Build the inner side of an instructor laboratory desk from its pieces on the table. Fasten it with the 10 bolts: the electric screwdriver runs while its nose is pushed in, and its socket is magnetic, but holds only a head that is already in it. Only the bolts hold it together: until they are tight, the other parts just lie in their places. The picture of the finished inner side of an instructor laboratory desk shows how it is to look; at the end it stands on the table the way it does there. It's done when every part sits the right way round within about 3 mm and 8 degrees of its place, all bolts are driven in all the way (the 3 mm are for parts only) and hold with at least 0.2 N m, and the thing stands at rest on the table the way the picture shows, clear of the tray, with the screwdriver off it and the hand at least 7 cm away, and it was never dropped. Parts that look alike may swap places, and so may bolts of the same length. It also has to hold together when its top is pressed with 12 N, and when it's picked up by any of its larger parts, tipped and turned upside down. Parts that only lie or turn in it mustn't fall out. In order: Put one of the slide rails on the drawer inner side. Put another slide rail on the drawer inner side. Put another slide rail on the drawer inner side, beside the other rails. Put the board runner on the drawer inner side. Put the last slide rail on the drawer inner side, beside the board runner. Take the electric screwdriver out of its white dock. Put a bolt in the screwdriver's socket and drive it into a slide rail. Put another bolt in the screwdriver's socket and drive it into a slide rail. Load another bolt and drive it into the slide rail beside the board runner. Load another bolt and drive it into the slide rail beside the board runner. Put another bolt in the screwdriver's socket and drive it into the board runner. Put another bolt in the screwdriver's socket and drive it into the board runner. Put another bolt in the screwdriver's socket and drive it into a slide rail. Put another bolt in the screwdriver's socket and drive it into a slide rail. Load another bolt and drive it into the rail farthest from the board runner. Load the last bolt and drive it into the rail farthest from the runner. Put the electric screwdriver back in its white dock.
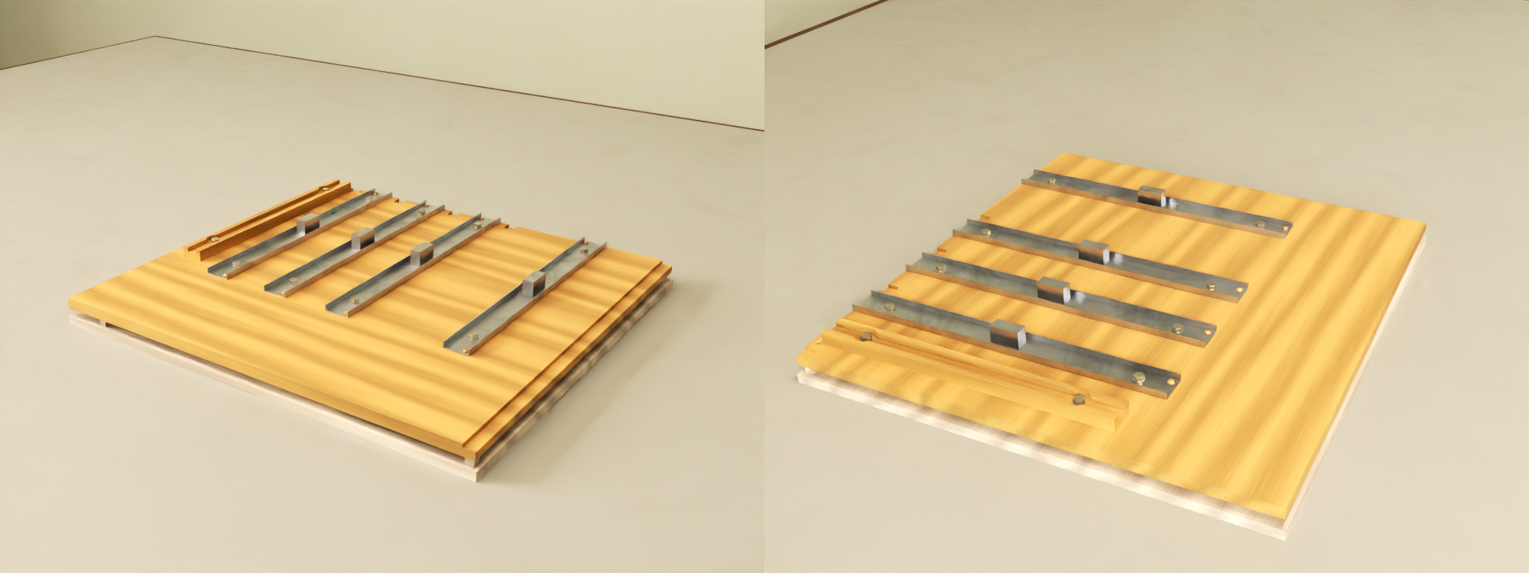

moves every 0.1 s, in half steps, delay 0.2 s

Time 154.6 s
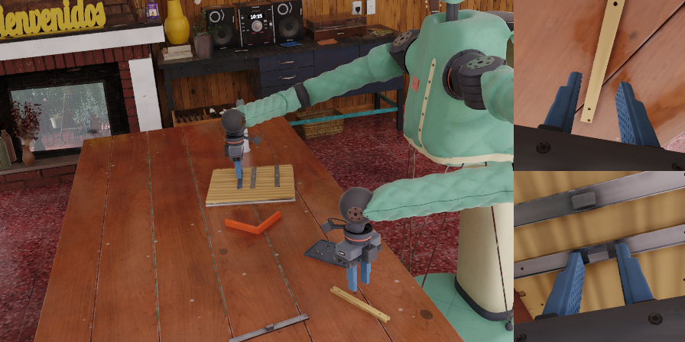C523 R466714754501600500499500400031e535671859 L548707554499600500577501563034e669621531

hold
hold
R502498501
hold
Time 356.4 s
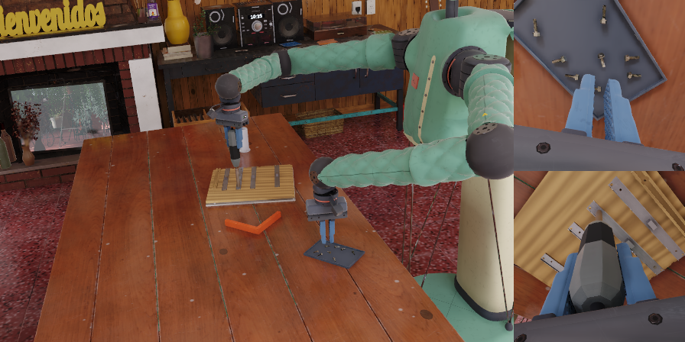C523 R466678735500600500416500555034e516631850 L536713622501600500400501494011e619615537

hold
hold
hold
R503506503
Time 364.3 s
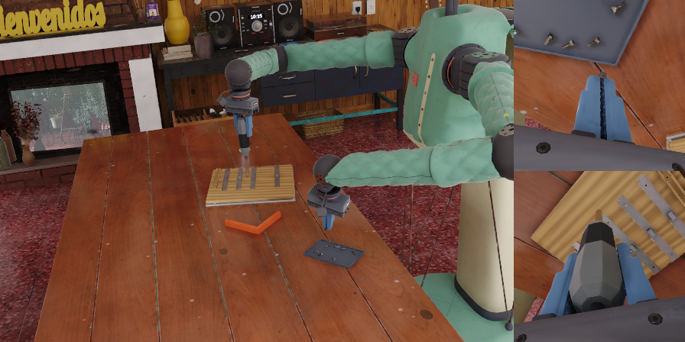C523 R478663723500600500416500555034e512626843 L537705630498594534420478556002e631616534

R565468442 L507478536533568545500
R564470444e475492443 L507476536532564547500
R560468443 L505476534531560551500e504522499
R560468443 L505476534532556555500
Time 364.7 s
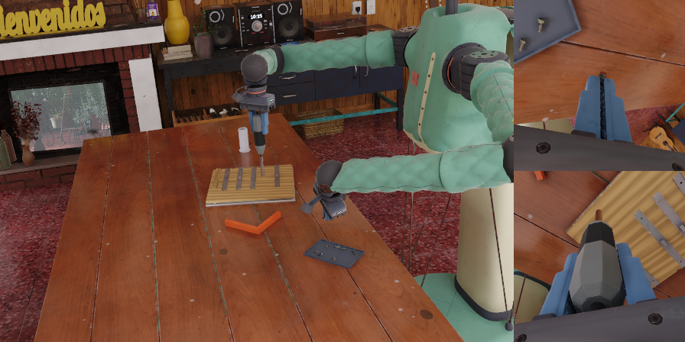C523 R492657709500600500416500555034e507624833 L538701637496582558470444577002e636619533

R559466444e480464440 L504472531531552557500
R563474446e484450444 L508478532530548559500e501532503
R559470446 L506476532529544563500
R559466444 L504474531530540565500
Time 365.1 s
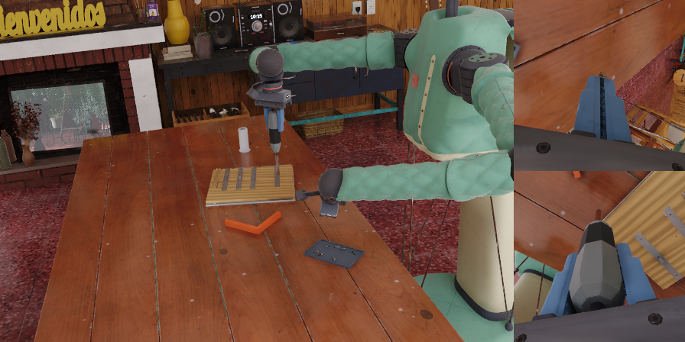C523 R505652696500600500416500555034e503618821 L538696644496564576528427563002e639624533

R559472444 L506476532530536567500
R558468444e489482427 L504474531531534570500
R562466443 L504474531531530574500e494542506
R567468441 L505474529531524574500
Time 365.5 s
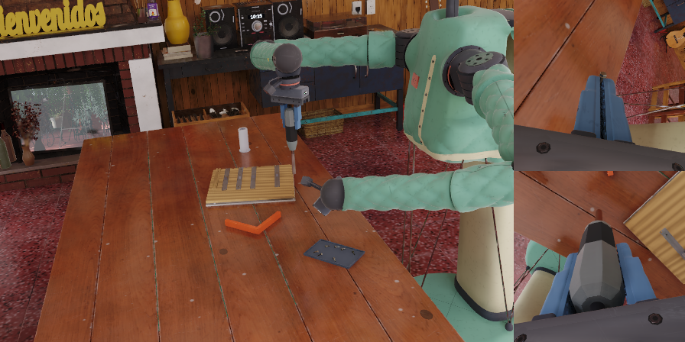C523 R518646684500600500416500555034e500612807 L539691650495543590576443532002e641630533

R565466440 L507476523525518562500
R563476441 L508488520519512549500
R553480444 L504488512513506530500
R547488449 L501494509506504515500
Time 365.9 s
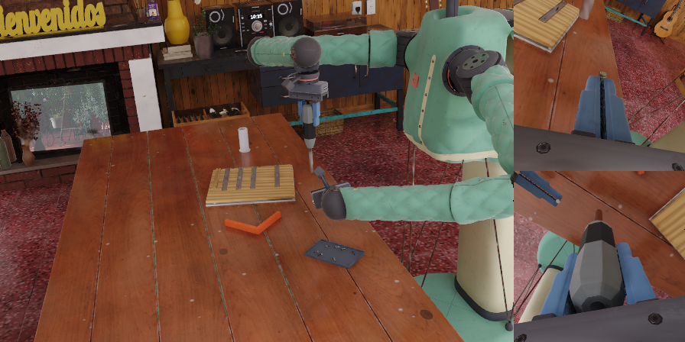C523 R531640670500600500416500555034e498605790 L539686656496520598599486507002e642638534

R535496459 L500496506502502507500
R522500474 L502496505
R513502487
hold
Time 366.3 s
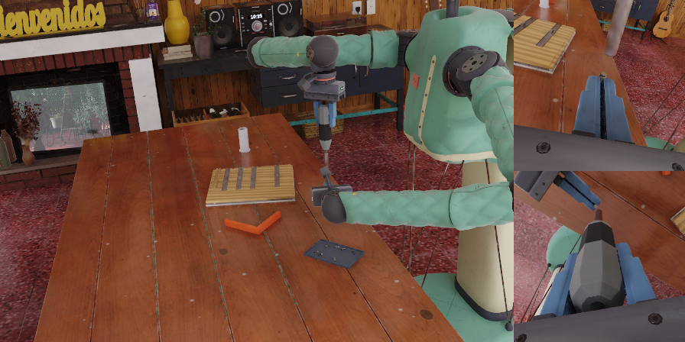C523 R541638659500600500416500555034e499603776 L539685657497514599600500503002e641641535

R502496501
R502496501
hold
hold
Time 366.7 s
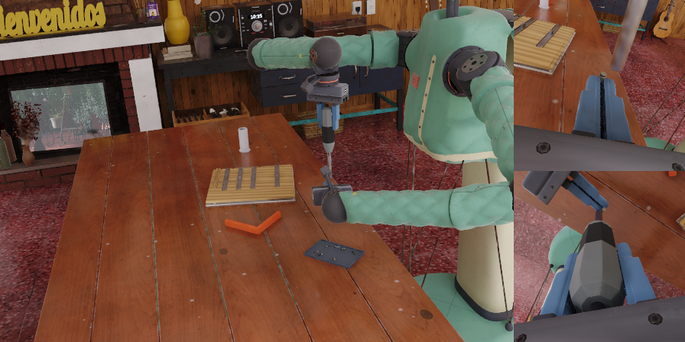C523 R542639657500600500416500555034e499604773 L539685658497514599600500503002e641641535

hold
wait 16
R498498506
R495502509
R492506510
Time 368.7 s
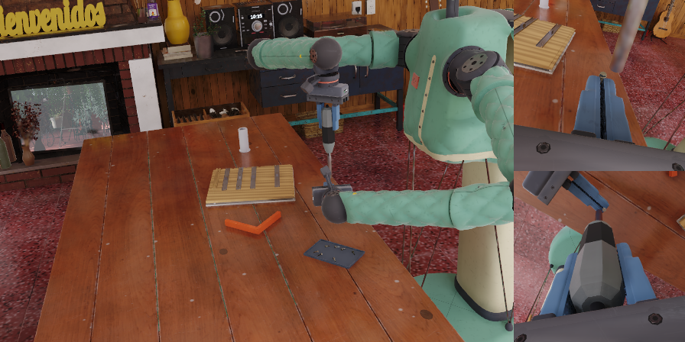C523 R542639656500600500416500555034e499604773 L539685657497514599600500503002e641641535

R493508508
R496508505 L501496503
R499506502
R501506503
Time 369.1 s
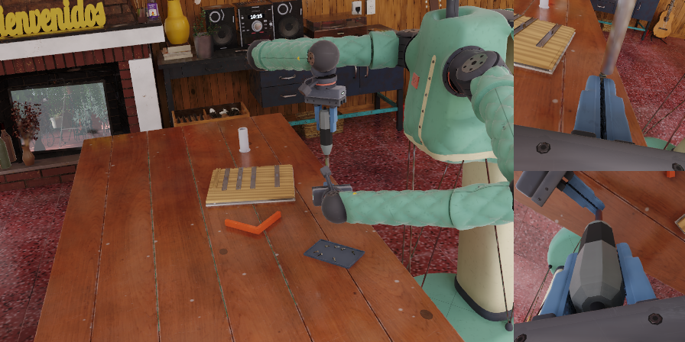C523 R540642658500600500416500555034e499606775 L539685657497514599600500503002e641641535

R501508503
hold
hold
R502498501
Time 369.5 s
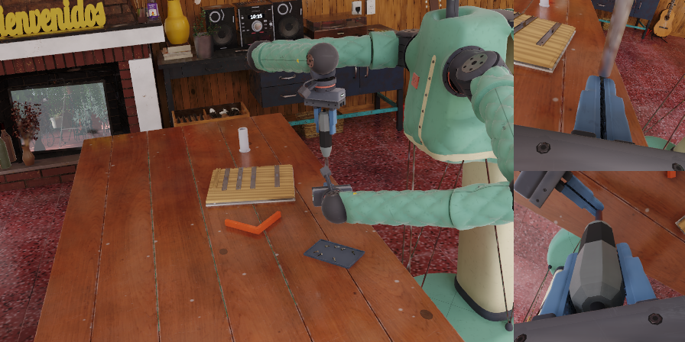C523 R540643658500600500416500555034e499606775 L539685657497515599600500503002e641641535

R501494503
R503494503
R503494503
hold
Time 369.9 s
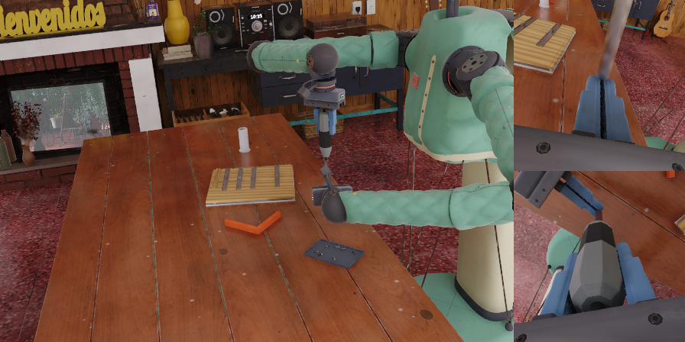C523 R540643658500600501416500555034e499606775 L539685657497514599600500503002e641641535

hold
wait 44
L501498503500500500514
hold
hold
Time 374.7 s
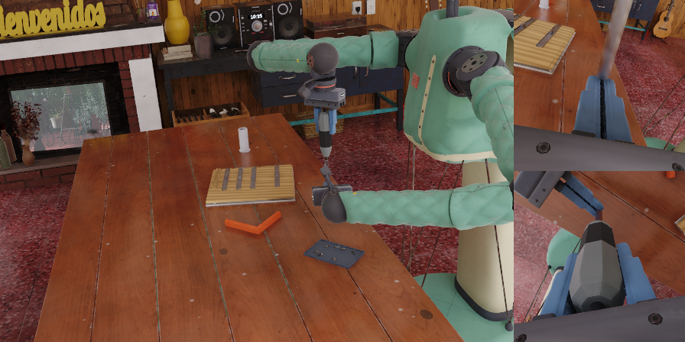C523 R540643658500600500416500555034e499606775 L539685657497514599600500503002e641641535

hold
hold
R501492503 L503496499
R501490503 L504496495
R497484508 L503500484496500499500
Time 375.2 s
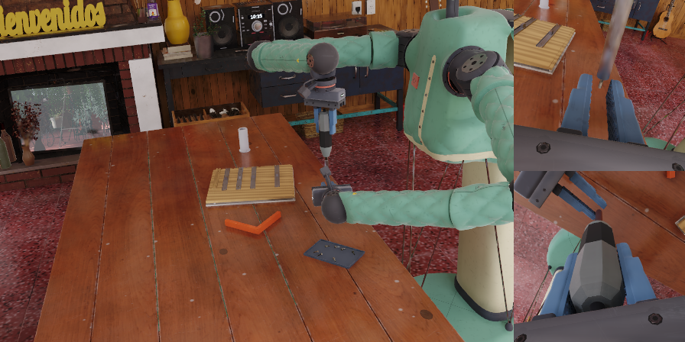C523 R540643658500600500416500555034e499606775 L539685657497514599600500503016e641641535

R493480514 L505504472488500498500
R483484530 L511514457474498495500
R471490547 L515526444458498494500
R459498562 L520542435439498492500
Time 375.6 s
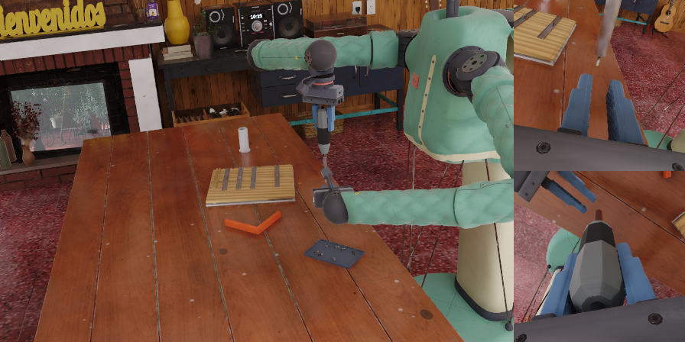C523 R539641660500600500416500555034e499605777 L540686652497520598600499503016e644639534

R452508570 L524554430427496490493
R449512575 L527558423422492488500
R449512575 L526558418417492488500e499470497
R447512575 L528558414415490490500
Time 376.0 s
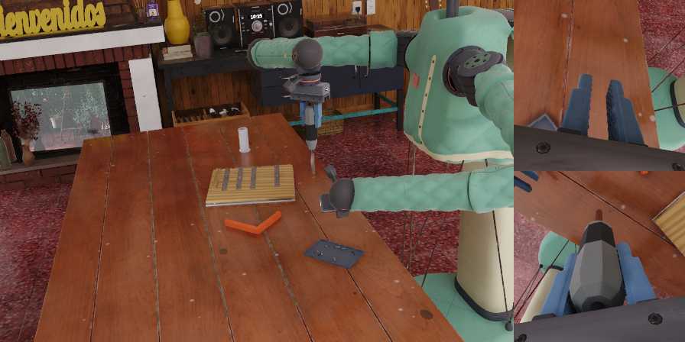C523 R529642673500600500416500555034e498608791 L545696638497561579600495508015e650629532

R446514577 L528556414414490491500
R445516578 L525550422422490494500
R446512577 L520534437436492497500
R446512577 L515520457454494497500
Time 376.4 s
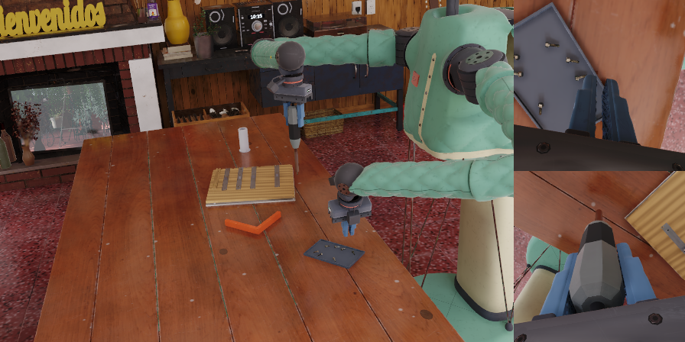C523 R517646689500600500416500555034e501611810 L550709619499596530598496519008e651625532

R448514577 L510510478475498498500
R445514578 L505504491487500500500
R446512577e525510568
R445512578 Le485500499
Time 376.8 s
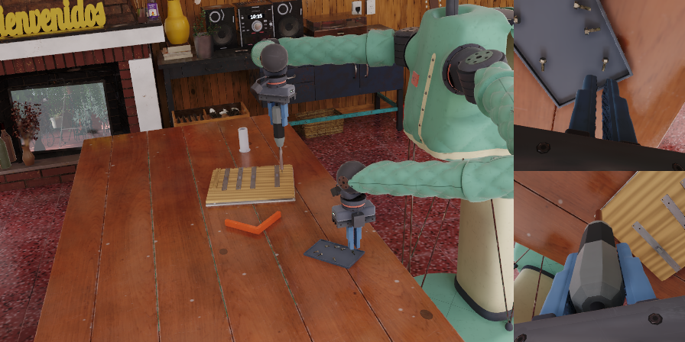C523 R505650706500600500416500555034e505615828 L553713610499600502597500523008e647626532

R448512577e527512562
R448512577
R446512577
R449516575
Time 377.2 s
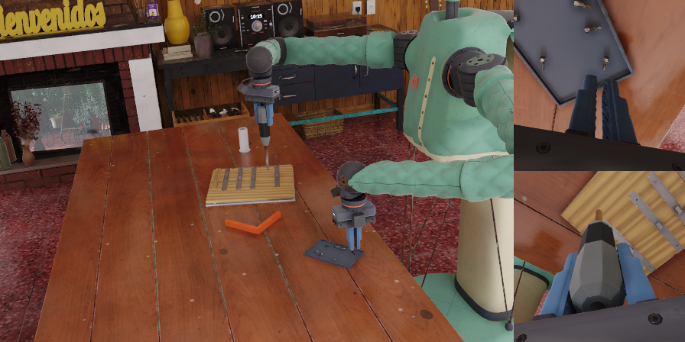C523 R493654722500600500416500555034e512617844 L552713610499600501597501523008e646626532

R445516578e528508548
R443514578
R443512578
R446512577
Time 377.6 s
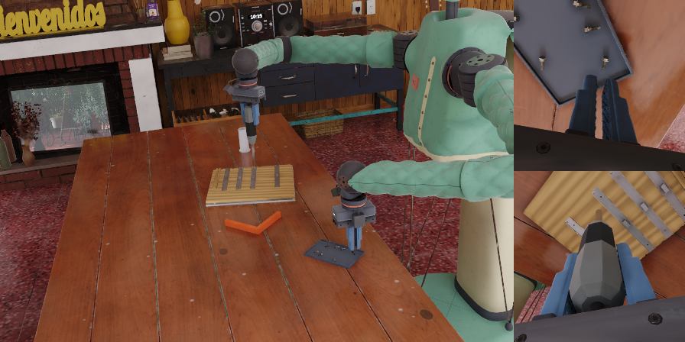C523 R481658738500600500416500555034e519619857 L553714610499600501597501523008e646626532

R447514579e524504534
R445514578
R445512578
R449514575
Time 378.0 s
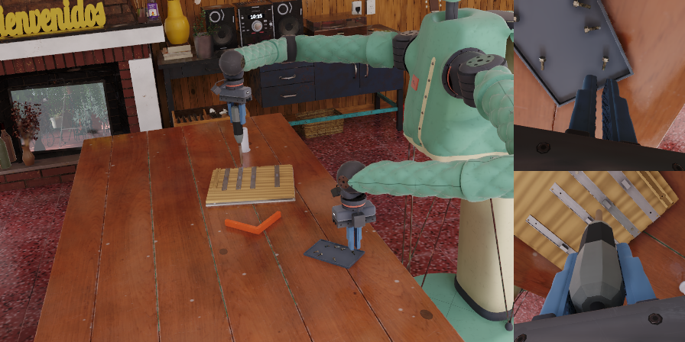C523 R468662755500600500416500555034e525620866 L553713610499600501597501523008e647626532

R452516570e515504518
R461514558
R470510543
R485510526
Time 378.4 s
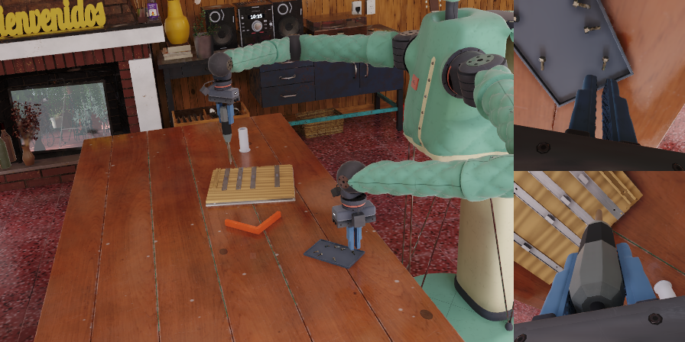C523 R457667771500600500416500555034e530621873 L553713611499600501597501523008e647626532

R496504511
R499498504
R502496501
hold
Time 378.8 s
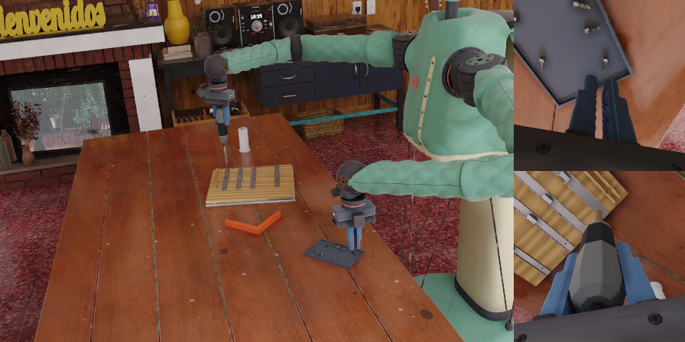C523 R454669775500600500416500555034e532622875 L553713611499600501597501523008e646626532

hold
hold
hold
hold
hold
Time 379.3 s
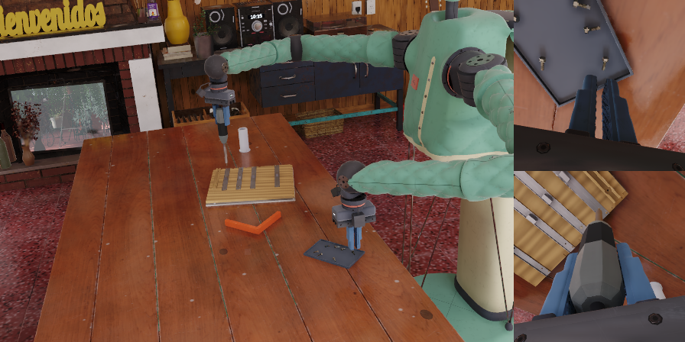C523 R454669775500600500416500555034e532622875 L553713611499600501597501523008e646626532

hold
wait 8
R502496501
R501498503
R501502503
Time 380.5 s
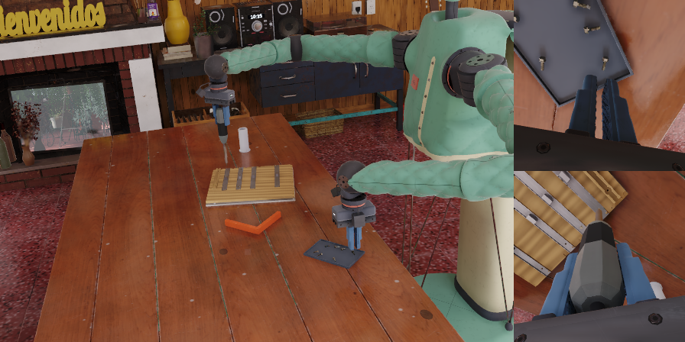C523 R454669775500600500416500555034e532622875 L553713611499600501597501523008e646626532

R504504501
R504506501
R504506501
R504506501
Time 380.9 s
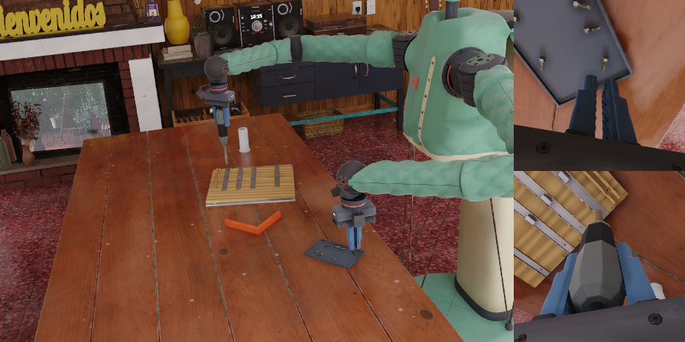C523 R454671775500600500416500555034e532622875 L553713611499600501597501523008e646626532

R504506501
R504504501
R504502501
R502500501
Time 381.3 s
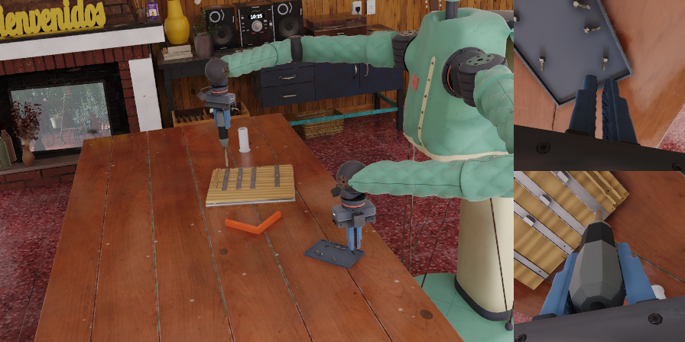C523 R454673775500600500416500555034e533623875 L553713611499600501597501523008e646626532

R502500501
hold
R502498501
hold
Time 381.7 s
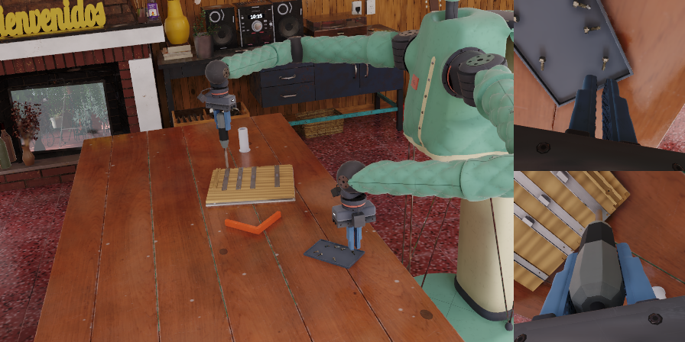C523 R454674775500600500416500555034e533624875 L553713611499600501597501523008e646626532

hold
hold
hold
hold
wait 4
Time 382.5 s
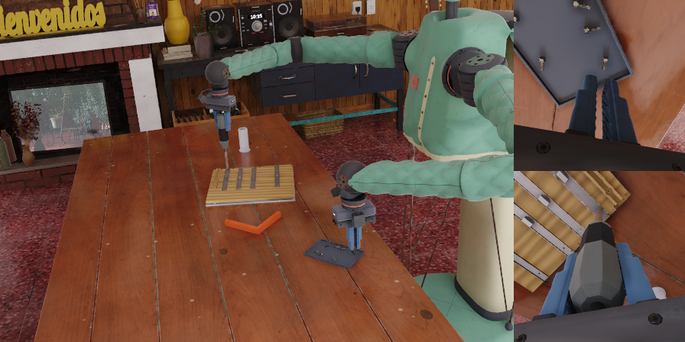C523 R454675775500600500416500555034e533624875 L553713611499600501597501523008e646626532

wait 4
R501500503
R501504503
R502506501
R502506501
hold
L502498501
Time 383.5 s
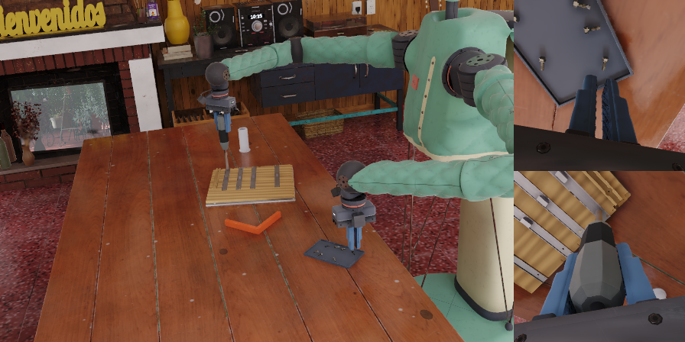C523 R454676775500600500416500555034e533625875 L553713611499600501597501523008e646626532

hold
hold
Re495530490
R504506501
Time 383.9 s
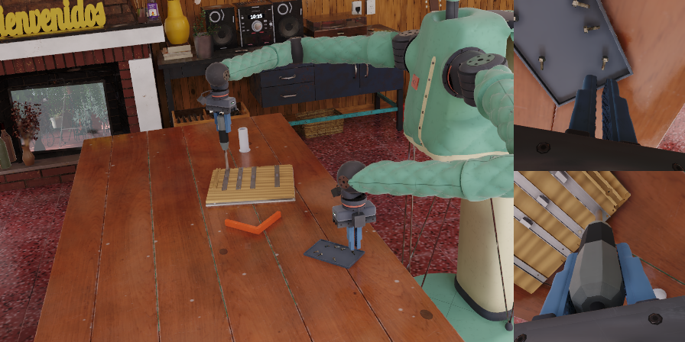C523 R454676775500600500416500555034e533625875 L553713610499600501597501523008e646626532

hold
hold
hold
R502506501
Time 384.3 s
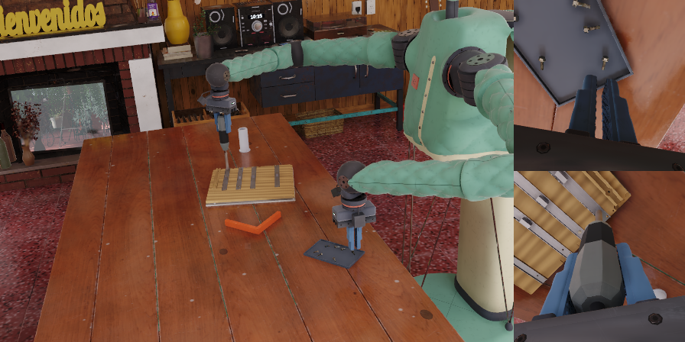C523 R454677775500600500416500555034e533628875 L553713610499600501597501523008e646626532

hold
hold
hold
R501506503
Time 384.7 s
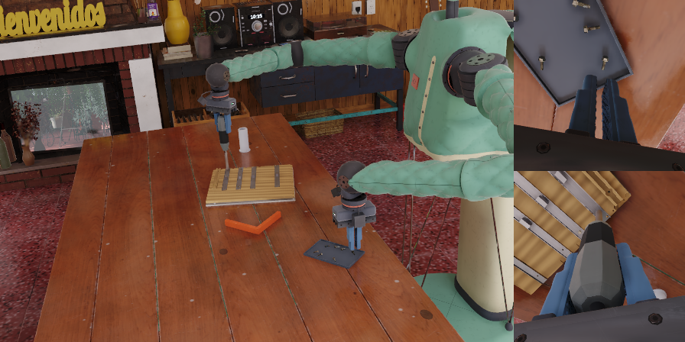C523 R454677775500600500416500555034e533628874 L553713610499600501597501523008e646626532

hold
hold
hold
hold
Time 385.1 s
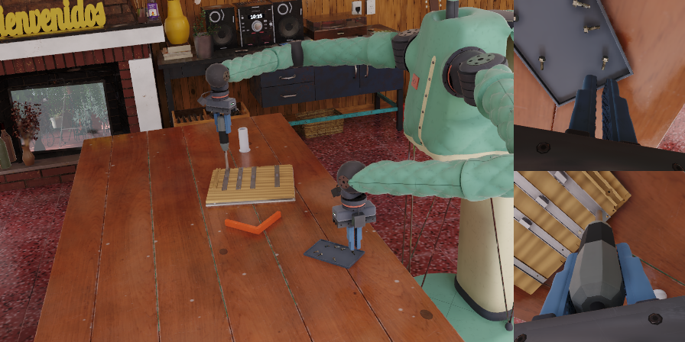C523 R454677775500600500416500555034e533628874 L553713610499600501597501523008e646626532

R502506501
hold
hold
hold
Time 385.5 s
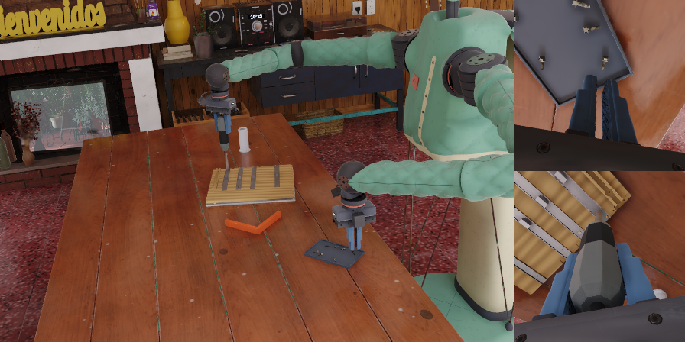C523 R454677775500600500416500555034e533628874 L553713610499600501597501523008e646626532

R503506503
hold
hold
R502506501
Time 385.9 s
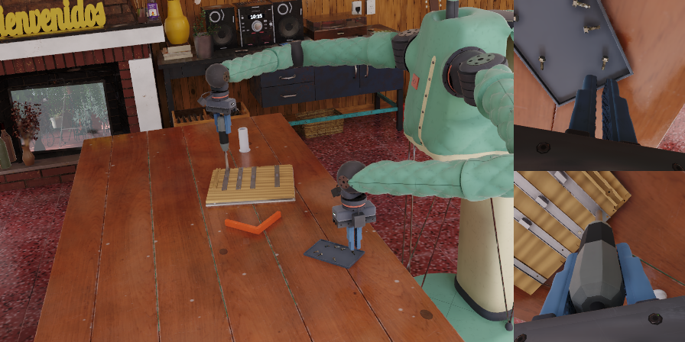C523 R454678775500600500416500555034e533628874 L553713610499600501597501523008e646626532

hold
hold
hold
hold
